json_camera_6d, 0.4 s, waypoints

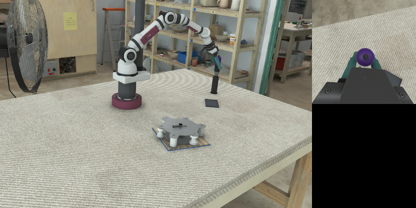R 397 -239 1941, 43 76 49, 33 37 -87, 34. Camera 1419, 6 -93 -37
{"arm": {"position": [0.397, -0.239, 1.941], "rotation": [0.840, -0.535, 0.089, 0.327, 0.370, -0.870], "gripper": 0.034}}

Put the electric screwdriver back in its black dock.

{"arm": {"position": [0.396, -0.227, 1.946], "rotation": [0.840, -0.535, 0.090, 0.328, 0.369, -0.870], "gripper": 0.020}}
